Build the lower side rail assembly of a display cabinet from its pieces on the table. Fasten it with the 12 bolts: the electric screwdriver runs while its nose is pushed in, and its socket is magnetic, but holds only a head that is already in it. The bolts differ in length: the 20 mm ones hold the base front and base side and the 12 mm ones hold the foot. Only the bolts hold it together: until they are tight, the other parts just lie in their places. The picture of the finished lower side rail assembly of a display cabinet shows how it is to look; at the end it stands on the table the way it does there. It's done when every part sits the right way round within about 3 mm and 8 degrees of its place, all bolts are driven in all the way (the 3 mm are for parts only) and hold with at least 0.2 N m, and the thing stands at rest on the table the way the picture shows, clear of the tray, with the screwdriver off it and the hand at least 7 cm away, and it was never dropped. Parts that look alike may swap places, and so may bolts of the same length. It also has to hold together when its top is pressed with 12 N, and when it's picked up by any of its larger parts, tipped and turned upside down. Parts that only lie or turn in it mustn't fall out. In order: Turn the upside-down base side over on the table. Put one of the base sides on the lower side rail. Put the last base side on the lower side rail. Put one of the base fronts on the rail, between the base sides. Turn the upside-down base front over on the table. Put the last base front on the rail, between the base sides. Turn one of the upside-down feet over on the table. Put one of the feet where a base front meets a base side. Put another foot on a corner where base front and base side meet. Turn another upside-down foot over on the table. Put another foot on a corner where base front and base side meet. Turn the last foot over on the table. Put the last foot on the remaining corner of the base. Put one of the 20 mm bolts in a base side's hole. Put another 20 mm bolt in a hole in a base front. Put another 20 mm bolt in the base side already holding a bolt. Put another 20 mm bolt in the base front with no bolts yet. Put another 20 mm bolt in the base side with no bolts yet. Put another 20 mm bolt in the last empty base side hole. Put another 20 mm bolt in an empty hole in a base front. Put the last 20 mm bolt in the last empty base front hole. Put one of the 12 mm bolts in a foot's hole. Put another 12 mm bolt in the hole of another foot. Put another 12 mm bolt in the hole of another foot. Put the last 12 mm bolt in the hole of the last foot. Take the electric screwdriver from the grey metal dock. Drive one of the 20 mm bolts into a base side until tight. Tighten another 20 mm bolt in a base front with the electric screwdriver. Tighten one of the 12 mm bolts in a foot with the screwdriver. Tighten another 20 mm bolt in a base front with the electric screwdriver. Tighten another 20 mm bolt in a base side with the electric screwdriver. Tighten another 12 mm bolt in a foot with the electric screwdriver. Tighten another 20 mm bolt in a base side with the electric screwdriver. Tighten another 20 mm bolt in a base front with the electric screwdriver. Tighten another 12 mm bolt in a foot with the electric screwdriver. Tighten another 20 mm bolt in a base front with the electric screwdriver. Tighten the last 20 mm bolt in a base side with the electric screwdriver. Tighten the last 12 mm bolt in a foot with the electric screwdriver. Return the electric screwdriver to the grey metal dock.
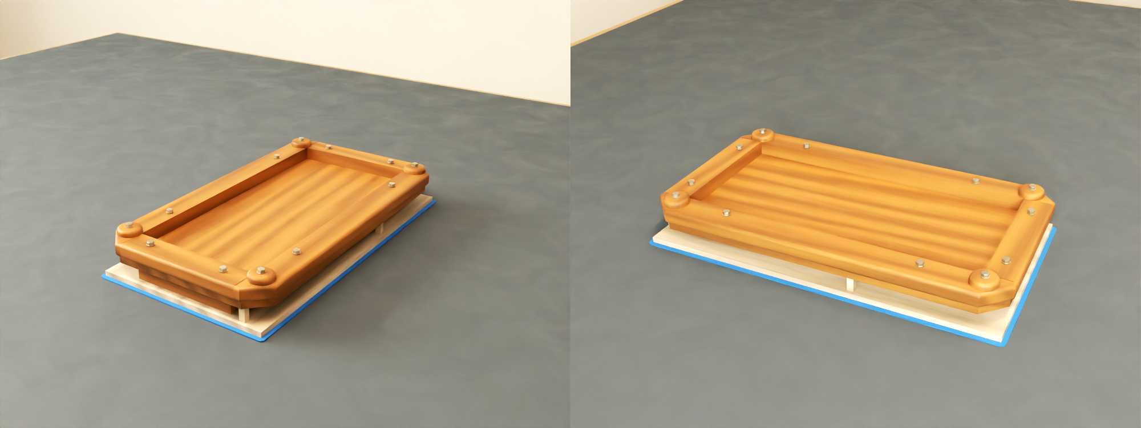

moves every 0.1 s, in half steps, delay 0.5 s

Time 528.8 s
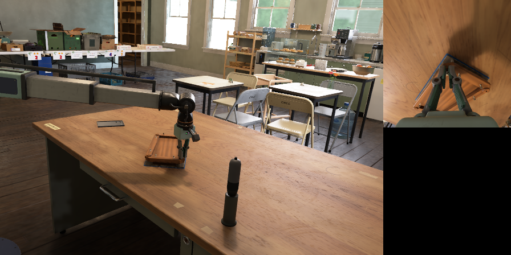C518 R500631558498599512416505446006e477573552

R500502503
R497502500
R496502499
hold
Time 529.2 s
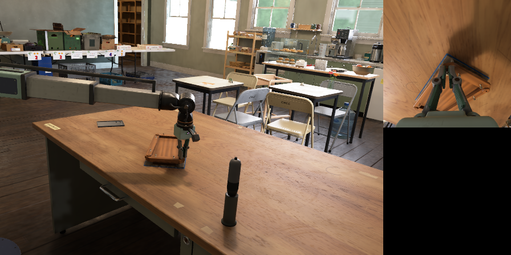C518 R500631558498599512416505446006e477573552

hold
R499504502
hold
R500502503
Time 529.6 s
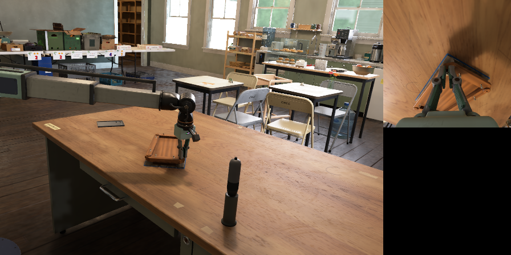C518 R500631558498599512416505446006e477573552

R498502503
hold
R496502502
hold
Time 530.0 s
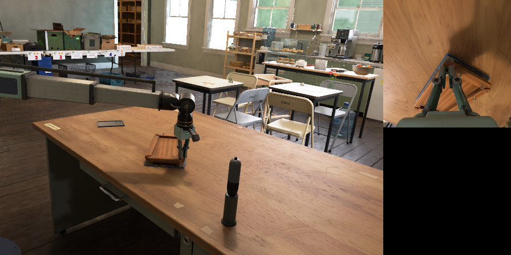C518 R500631558498599512416505446006e477573552

R496504502
hold
hold
hold
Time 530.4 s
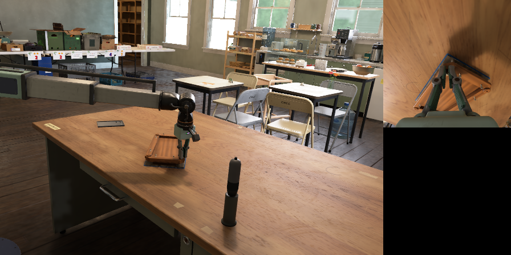C518 R500631558499599512416505446006e477573552

hold
hold
hold
hold
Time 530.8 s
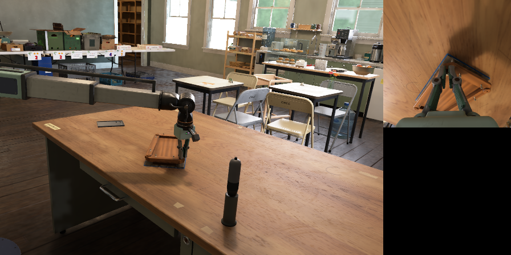C518 R500631558499599512416505446006e477573552

hold
R500502500
hold
hold
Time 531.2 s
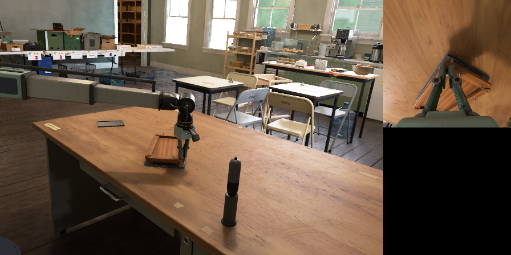C518 R500631558499599512416505446006e477573552

R500502500502500501515
R500502500500500500503
hold
hold
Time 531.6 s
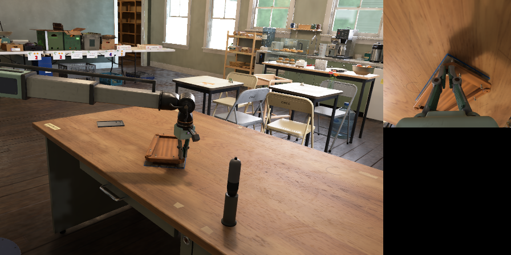C518 R500631558498599512416505446006e477573552

hold
hold
hold
hold
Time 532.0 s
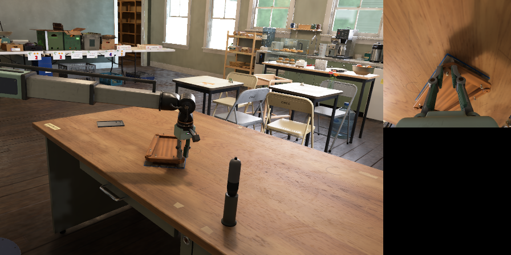C518 R500632558498599512416505446016e477574552

hold
hold
hold
hold
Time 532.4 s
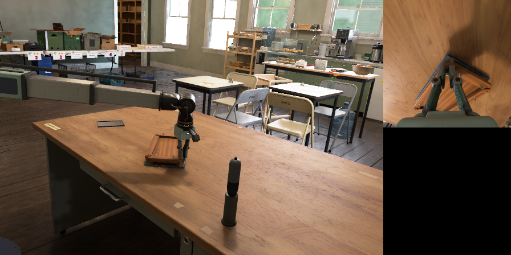C518 R500632558498599512416505446008e477574552

hold
hold
hold
hold
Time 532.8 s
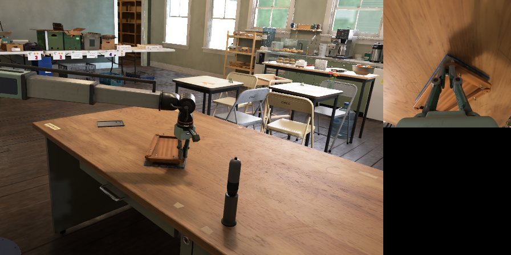C518 R500632558498599512416505446008e477574552

hold
hold
hold
hold
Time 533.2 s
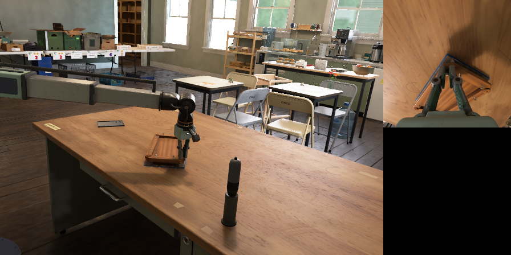C518 R500632558498599512416505446008e477574552

hold
hold
hold
hold
hold
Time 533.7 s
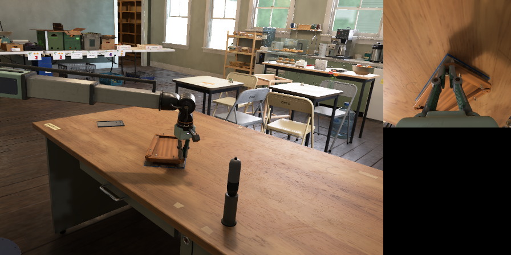C518 R500632558498599512416505446008e477574552

hold
hold
hold
hold
hold
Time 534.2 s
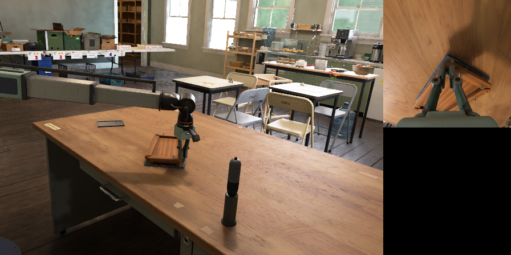C518 R500632558498599512416505446008e477574552

hold
hold
R500498500500500500505
R500496500
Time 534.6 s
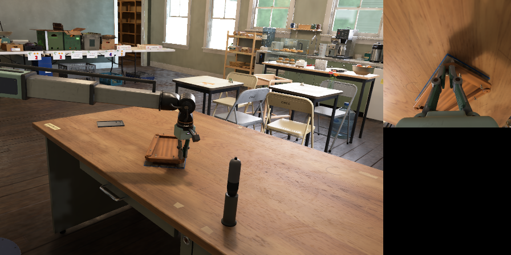C518 R500632558498599512416505446008e477574552

R498490499
R497482500
R494476508
R482474526496502499500
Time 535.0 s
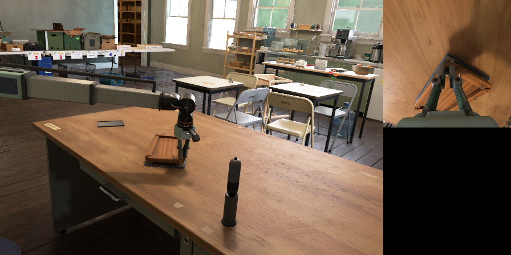C518 R500632558498599512416505446008e477574552

R468474549492504497500
R447476575489506495500
R433476595487508494503
R422476607486510492500
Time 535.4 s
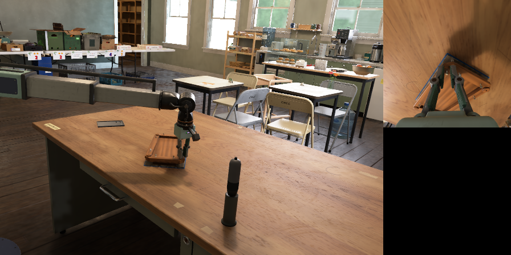C518 R500630558498599512416505446013e477572552

R420478610484510491497
R420478610483510493500
R421480608483510493500
R420480610483510493500
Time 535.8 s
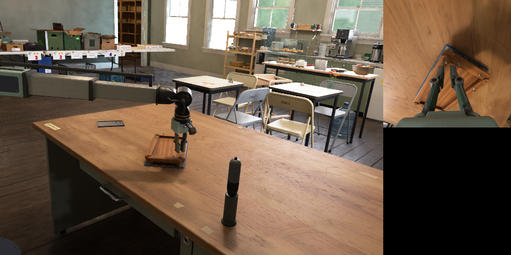C518 R493625568501600507415504448014e469568563

R417480610483508493500
R417478610483508493500
R419480612485508494500
R419486614485510494500
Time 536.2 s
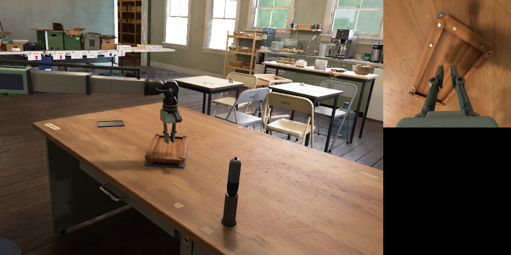C518 R480622586505600498412503452011e454565583

R418494616485510494500
R418508616482510495500
R419518614482510495500
R419524614482510495500
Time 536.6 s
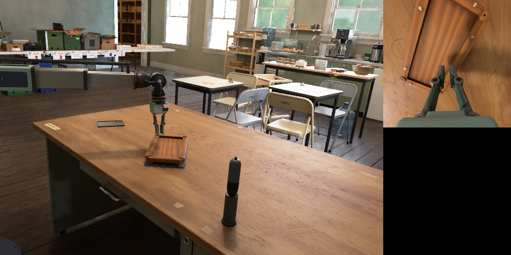C518 R468619601509599489410503456011e439562603

R418524613483508496500
R420520613483508496500
R420518613483508496500
R420520613483510496500
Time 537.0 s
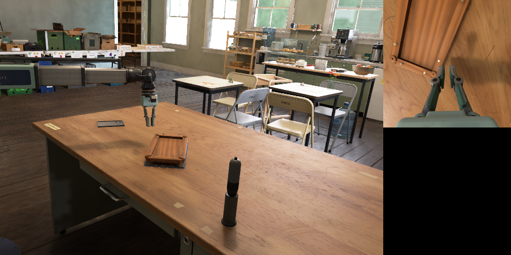C518 R455618620511597479408502461011e426563624

R419520612483510496500
R417522610483510496500
R417522610483508496500
R416522612482508497500
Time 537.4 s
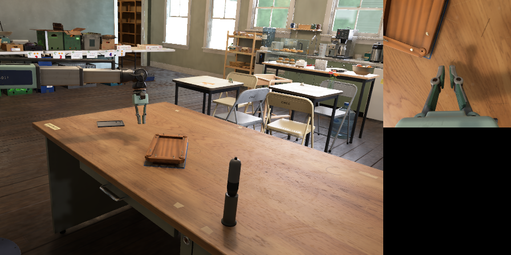C518 R440622640513594468406501466011e414568645

R416522612482510497500
R418522613482510497500
R418522613482510497500
R418526613482508497500
